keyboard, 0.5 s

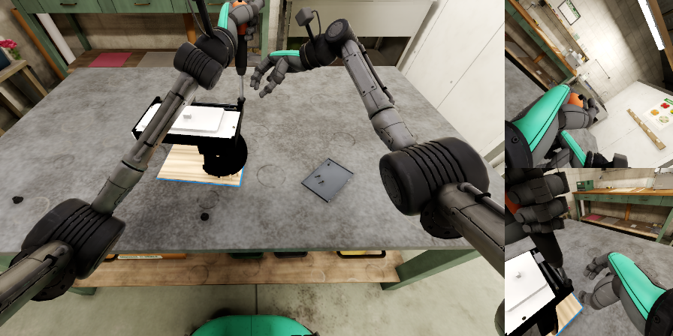R 20 306 542, -61 75 -26, -41 -2 91, 31, tips 15 24 124, 24 69 125, 6 70 126, -10 40 66, -21 39 59. L 32 128 544, 88 -7 46, 47 10 -88, 0, tips 36 -64 103, 20 -36 70, 6 -35 70, -9 -32 63, -22 -32 59. Base. Camera 530, 0 77 64, 100 0 0

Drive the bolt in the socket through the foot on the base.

R> x1 L> f1 ring 1 0 1
